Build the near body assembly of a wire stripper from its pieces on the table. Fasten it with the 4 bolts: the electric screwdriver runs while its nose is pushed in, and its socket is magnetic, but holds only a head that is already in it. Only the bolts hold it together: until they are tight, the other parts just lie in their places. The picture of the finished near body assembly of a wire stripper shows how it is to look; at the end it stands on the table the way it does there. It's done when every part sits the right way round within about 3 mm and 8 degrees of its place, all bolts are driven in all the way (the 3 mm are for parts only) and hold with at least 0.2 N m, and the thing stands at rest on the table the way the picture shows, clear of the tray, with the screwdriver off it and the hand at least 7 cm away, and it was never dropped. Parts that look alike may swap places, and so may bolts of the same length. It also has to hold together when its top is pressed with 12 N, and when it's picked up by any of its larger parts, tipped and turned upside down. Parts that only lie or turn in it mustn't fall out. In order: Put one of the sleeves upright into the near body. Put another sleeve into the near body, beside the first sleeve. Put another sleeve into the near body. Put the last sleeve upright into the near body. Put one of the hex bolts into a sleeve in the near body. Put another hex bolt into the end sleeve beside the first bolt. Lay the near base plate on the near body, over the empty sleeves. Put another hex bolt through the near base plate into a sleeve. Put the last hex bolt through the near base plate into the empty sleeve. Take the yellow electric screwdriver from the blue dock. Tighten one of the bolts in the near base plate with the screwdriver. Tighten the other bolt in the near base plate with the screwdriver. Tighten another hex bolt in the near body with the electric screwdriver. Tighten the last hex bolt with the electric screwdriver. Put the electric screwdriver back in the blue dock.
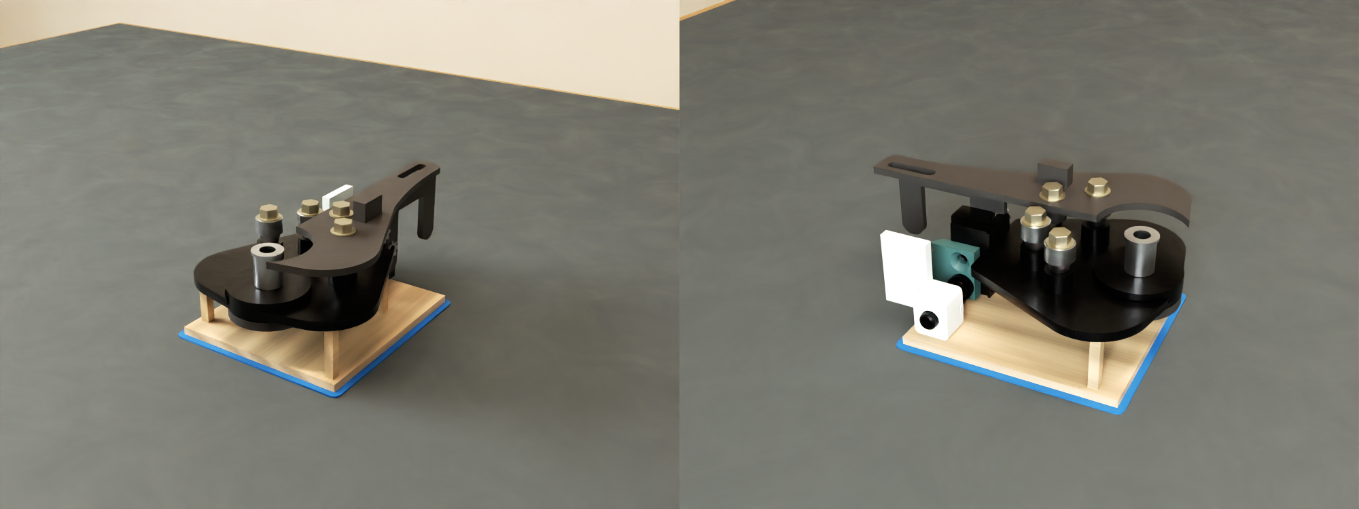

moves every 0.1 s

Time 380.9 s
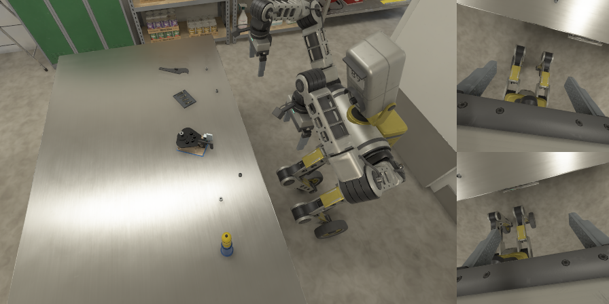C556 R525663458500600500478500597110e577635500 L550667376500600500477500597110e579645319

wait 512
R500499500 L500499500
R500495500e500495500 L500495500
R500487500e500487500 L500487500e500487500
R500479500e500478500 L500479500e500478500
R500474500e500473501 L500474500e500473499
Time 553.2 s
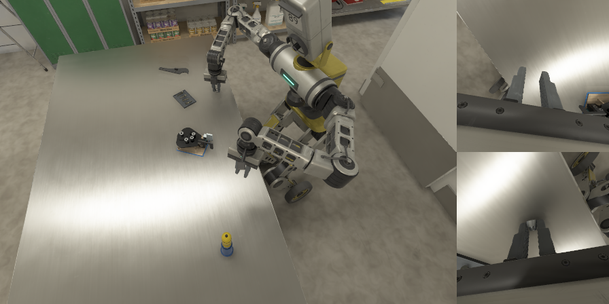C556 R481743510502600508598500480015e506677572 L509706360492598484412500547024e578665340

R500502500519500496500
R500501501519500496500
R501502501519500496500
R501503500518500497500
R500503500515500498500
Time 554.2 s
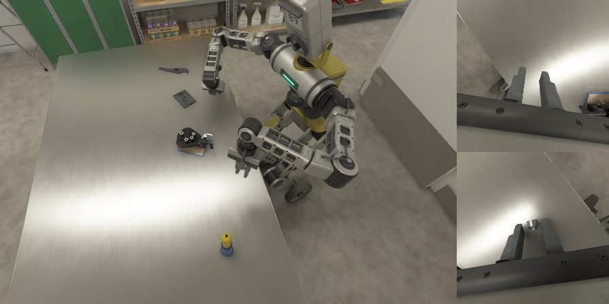C556 R481745510510586549598500479027e489691553 L509706360492598484412500547024e578665340

hold
R501500500499500500500
R501499500495500501500
R500498500490500502500
R500498501485500503500
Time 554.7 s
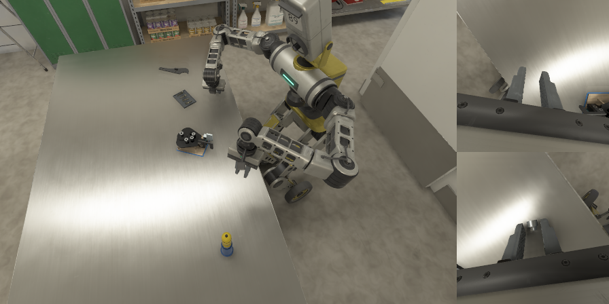C556 R481744510509590543598500479026e491689557 L509706360492598484412500547024e578665340

R500499500482500503500
R500500500482500503500
R500500500482500503500
R500500500481500504500
R500501500481500504500
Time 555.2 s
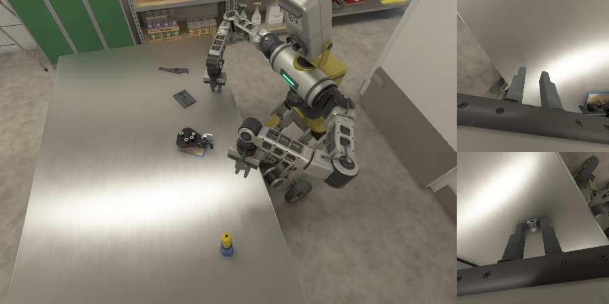C556 R481744510503599511598500480026e505678571 L509706360492598484412500547024e578665340

R500501500482500504500
R500499500482500504500
R500498500481500504500
R500498500481500503500
R499498499481500503500
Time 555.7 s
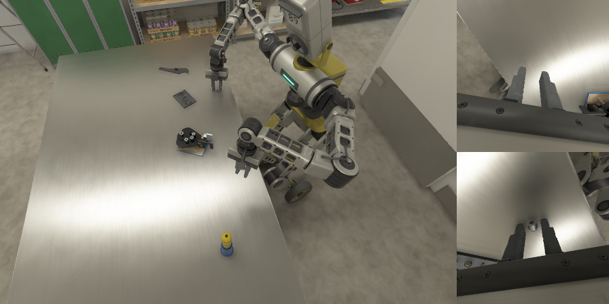C556 R481744510496598481598500480026e522666578 L509706360492598484412500547024e578665340

R499498499482500504500
R500498500482500504500
R500499500481500504500
R499499500481500504500
R499498500482500504500
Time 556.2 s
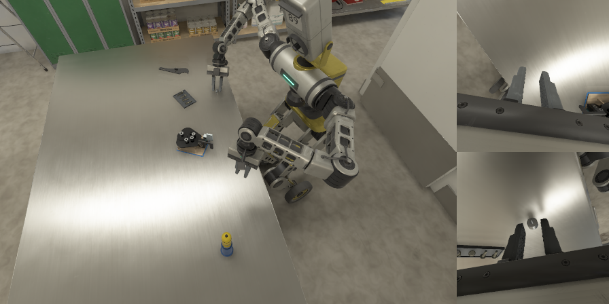C556 R481743510489584446598499480026e533661581 L509706360492598484412500547024e578665340

R500498500482500504500
R501499500482500504500
R500499500482500504500
R500499499482499504500
R500499499483499503500
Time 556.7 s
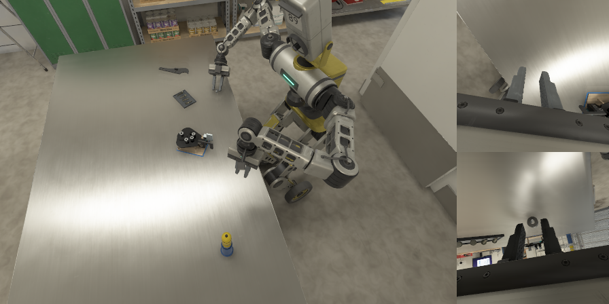C556 R481743510484561422598500479026e543671583 L509706360492598484412500547024e578665340

R500499500487500503500
R500499500493500502500
R501500500
hold
hold
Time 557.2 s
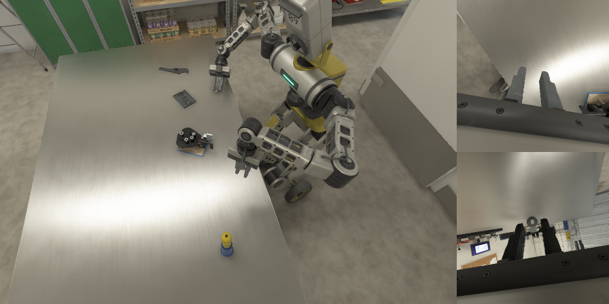C556 R481742510482550415598500480026e545676583 L509706360492598484412500547024e578665340

Re491489500
Le499500500
Re496496500
hold
hold
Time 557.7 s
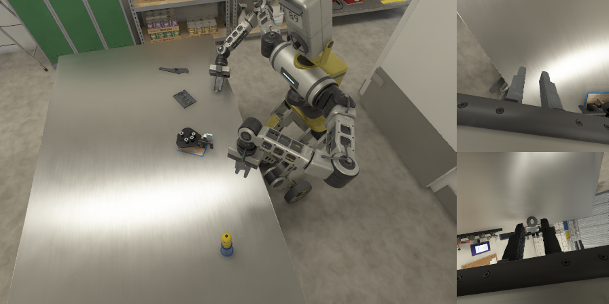C556 R481742510482550415598500480026e543673583 L509706360491598484412500547024e578664340

hold
hold
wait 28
R500502500
R501504500
R501504500
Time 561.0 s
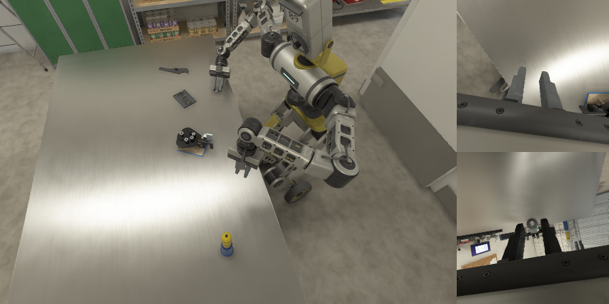C556 R481743510482550415598500480026e543674583 L509706360492598484412500547024e578664340

R500502500
hold
R500500500500500500474
hold
hold
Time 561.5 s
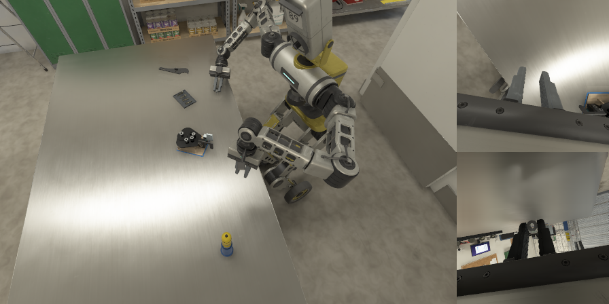C556 R481744510482550415598500480015e543674583 L509706360492598484412500547024e578664340

hold
hold
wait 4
Re492492499
Le499500500
hold
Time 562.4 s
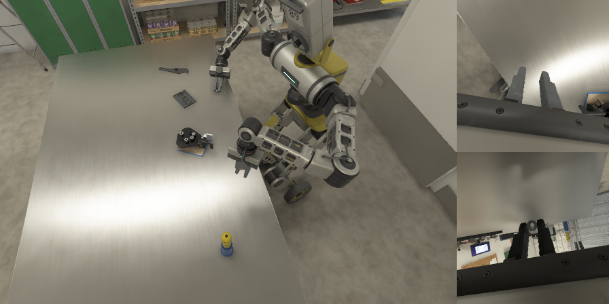C556 R481744510482550415598500480015e541672583 L509706360492598484412500547024e578663339

hold
hold
hold
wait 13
R500498500
R499493500500500499500
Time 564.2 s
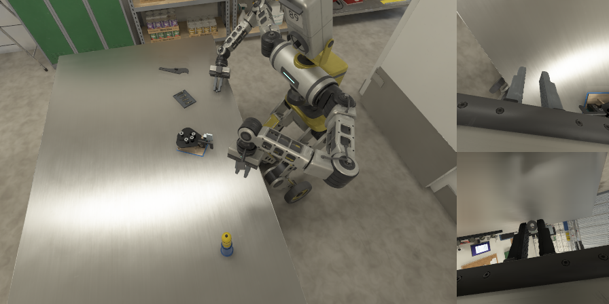C556 R481743510482550415598500480015e542672583 L509706360492598484412500547024e578664340

R496489500501499494500
R488487498502498486500
R479487493503498479500
R473488487506499474500
R471490483509500473500
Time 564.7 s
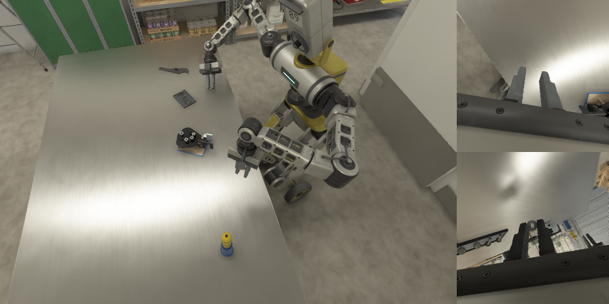C556 R472737506503558419593469481015e528668581 L509706360492598484412500547024e578664340

R469491479511502473500
R469492476513504474500
R470493473515506475500
R472493469516508477500
R473493466517510478500
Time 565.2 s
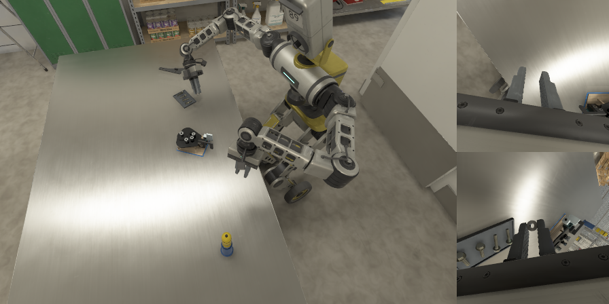C556 R456733492526570434568438461015e503676569 L509706360492598484412500547024e578664340

R475493463519511479500
R479493460519512481500
R483493458520513483500
R487494456520514484500
R489494455520516485500
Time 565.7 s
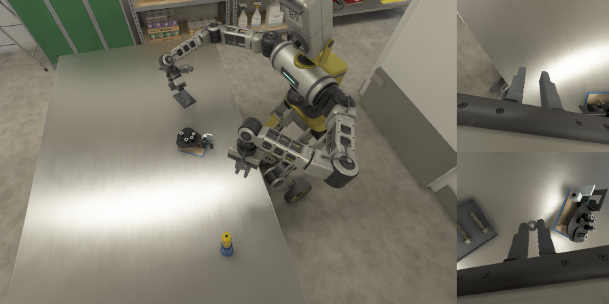C556 R447729470539579453534441427015e482680545 L509706360492598484412500547024e578664340

R493494455521517487500
R497494455521517488500
R501495454521517489500
R505496455521518490500
R510497455521519491500
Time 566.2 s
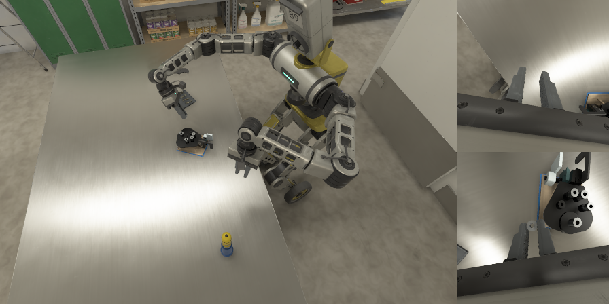C556 R446726446545585472496471404015e472676516 L509706360492598484412500547024e578664340

R513498458520519492500
R514500462518518493500
R513503469515515495500
R510507481510510497500
R506507492506505498500
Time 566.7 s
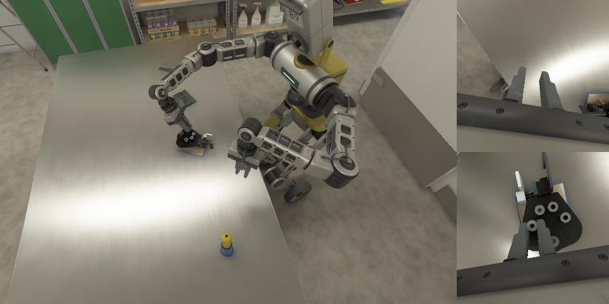C556 R453728430548586484470499405015e473675494 L509706360492598484412500547024e578664340

R502505498
hold
hold
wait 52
R500501500
R500503501
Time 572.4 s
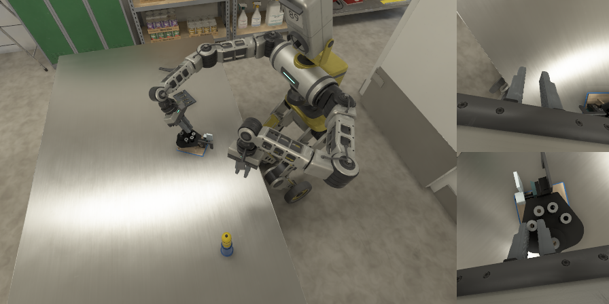C556 R453729430548586484469500405015e474675493 L509706360492598484412500547024e578664340

R501505501
R501505501
R500504500
R500503500
R500502500
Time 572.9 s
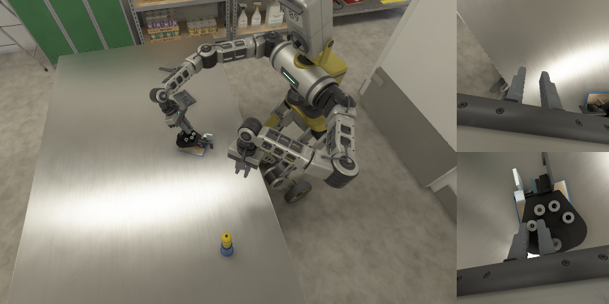C556 R453731430548586484469500405015e474676493 L509706360492598484412500547024e578664340

R500501500
hold
hold
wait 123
R500501500500500500514
R500501500500500500508
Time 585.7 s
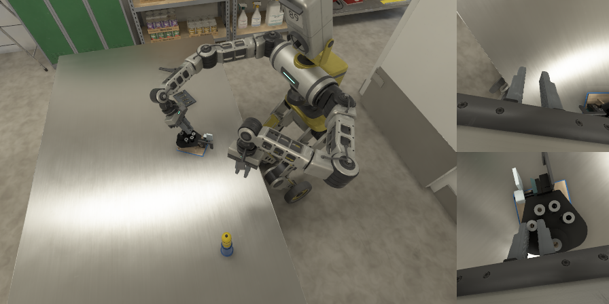C556 R453731430548586484469500405015e474677493 L509706360492598484412500547024e578664340

hold
hold
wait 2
R500499500
R499493500
R497486502500499500500
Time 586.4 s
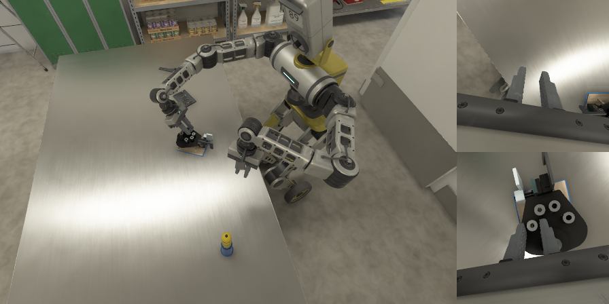C556 R453730430548586484469500405023e474676493 L509706360492598484412500547024e578664340

R496480510499494499500
R495479520499488498494
R492485534498482497500
R491494545498478496500
R491502552498477495500
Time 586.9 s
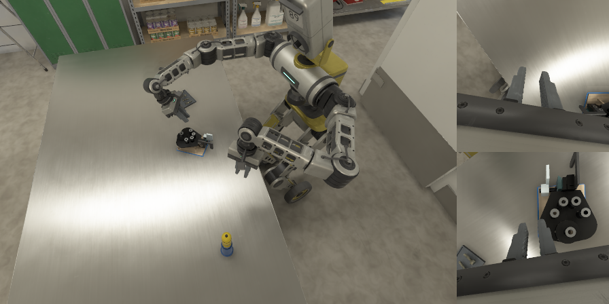C556 R450722441553584492489498401017e473673495 L509706360492598484412500547024e578664340

R492506552498476495500
R492509552498476496500
R492510552498476497500e498498515
R492513552498476497500 Le500500500
R492515550499476497500e499498517
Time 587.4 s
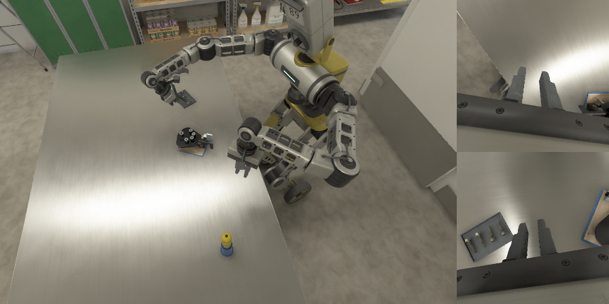C556 R445727471558580516536493407017e472674504 L509706360491598484412500547024e578663339

R493520545499477497500
R494518537498480498500
R497519525499485498500
R498516512500491499500
R499509502500496500500
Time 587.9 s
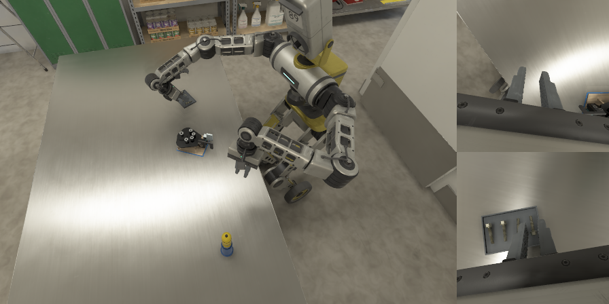C556 R443737488553578532562489423017e472676509 L509706360492598484412500547024e578664340

hold
R500500500
hold
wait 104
R500503500
R500508500
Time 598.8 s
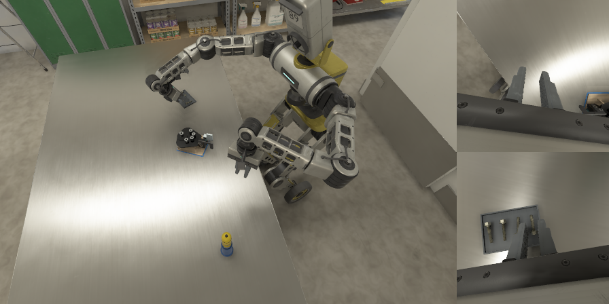C556 R443738488553579532563489423017e472677509 L509706360492598484412500547024e578664340

R500512500501499500500
R500512500
R500509500
R500507500
R500504500
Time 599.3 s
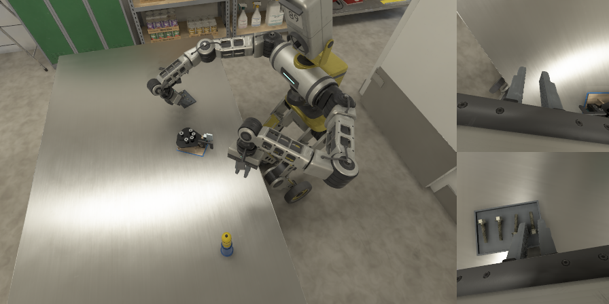C556 R443743488553578533564490423017e472680508 L509706360492598484412500547024e578664340

hold
R500501500500500500483
hold
hold
hold
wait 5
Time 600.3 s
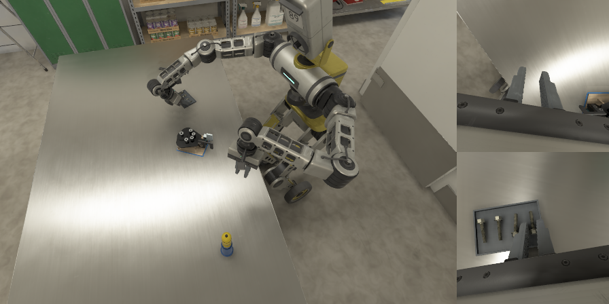C556 R443743488553578534564490423013e472680507 L509706360492598484412500547024e578665340

Re500505504
Le500498500
Re500502503
Le500496500
Re500503502
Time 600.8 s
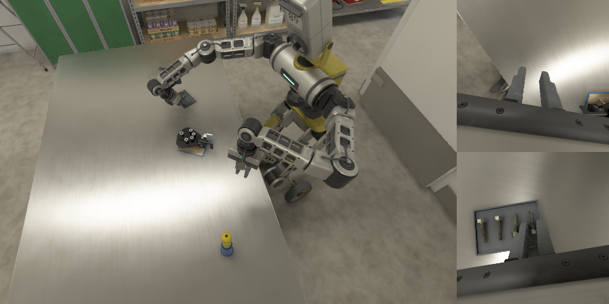C556 R443743488553578533564490423014e472681508 L509706360492598484412500547024e578665340

Le500496500
Re500502502 L500501500
Le500497500
Re501502502
hold
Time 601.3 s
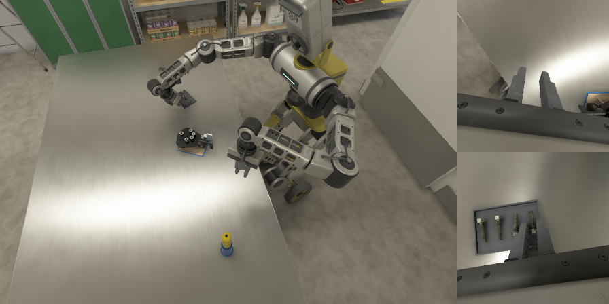C556 R443743488553578533564490424014e472681508 L509706360491598484412500547024e578664340

hold
hold
hold
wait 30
R500496500
R500491499
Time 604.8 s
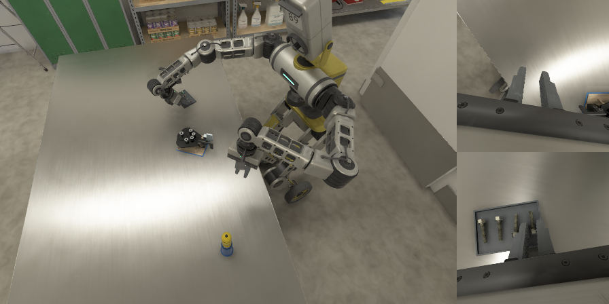C556 R443743488553578534564490424013e472681508 L509706360492598484412500547024e578665340

R501483494497501505500
R503477486492504511500
R506473474488506517500
R509474463486508521500
R511477457485508524500
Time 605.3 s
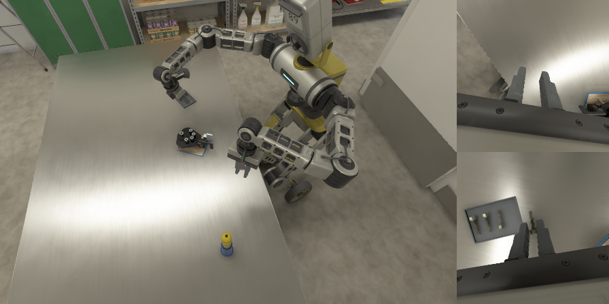C556 R445731478534592518560493420013e473671522 L509706360492598484412500547024e578665340

R511480455484508524500
R511482454484507524500
R511483453485507525500
R512483453486507526500
R511484454487506526500
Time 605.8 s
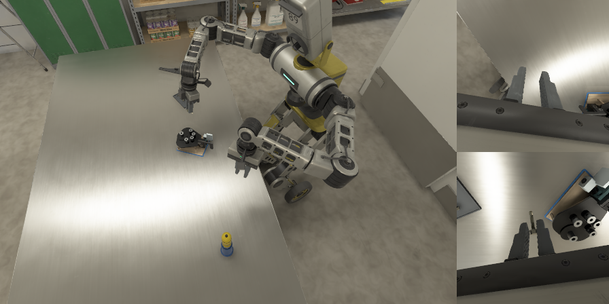C556 R451722454489599490551497414013e475665529 L509706360492598484412500547024e578665340

R511486453488506526500e497488482
R511488452488506526500
R511492454488506525500
R510498459490505523500
R507504470492504518500
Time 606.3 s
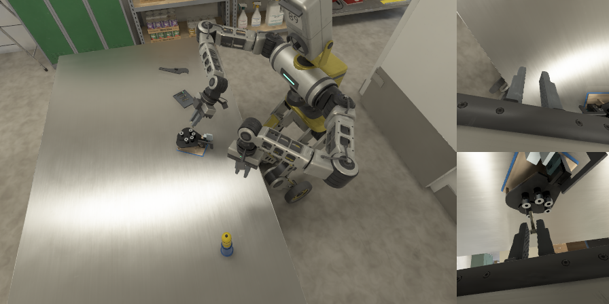C556 R457716430445579474543501410013e473662513 L509706360492598484412500547024e578664340

R504509484495502512500
R501509495497501506500
hold
hold
hold
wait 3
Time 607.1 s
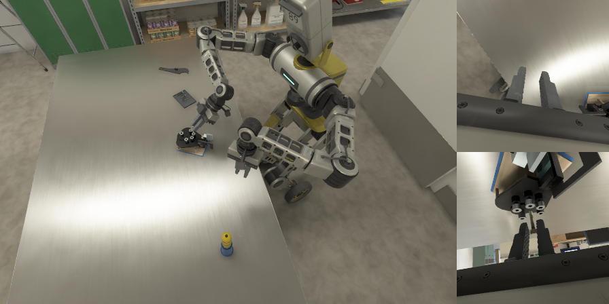C556 R458719425436571472541501409013e473664508 L509706360492598484412500547024e578664340

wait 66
R500502499
R500505499
R500506499
R499505499
R500503499
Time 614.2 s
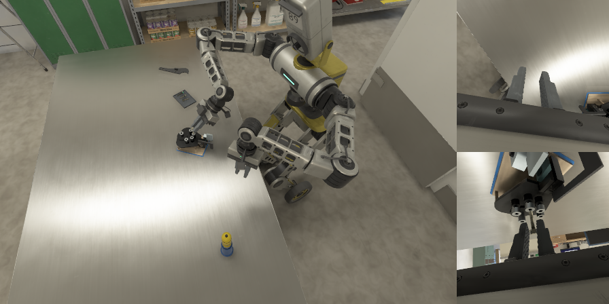C556 R458721425436571472541501409013e472666507 L509706360492598484412500547024e578664340

R500502500
R500502500
R500503500
R500503500
R500503500
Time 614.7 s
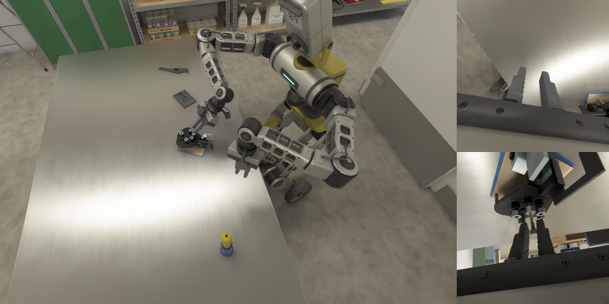C556 R458723425436571472541501409013e472666507 L509706360492598484412500547024e578664340

R500505500
R500506500
R500505500
R500504500
R500503500
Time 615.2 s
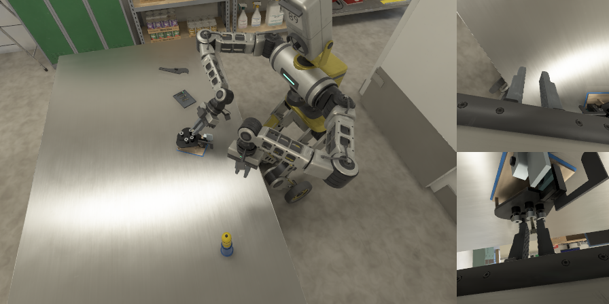C556 R458725425436571472541501409013e472668507 L509706360492598484412500547024e578664340

R500502500
R500502500
R500502500
R500502500
R500503500
R500504500
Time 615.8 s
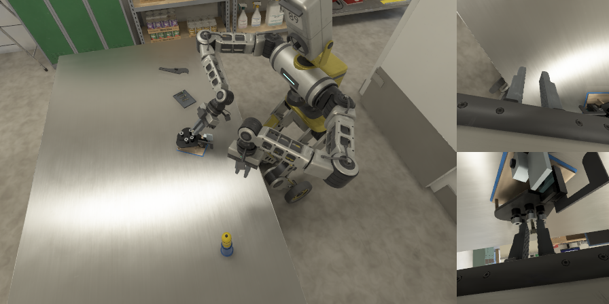C556 R458726425435571472541501409013e472668507 L509706360491598484412500547024e578664340

R500505500
hold
R500506501
R500507501
R500508500
R499500500500500500500
hold
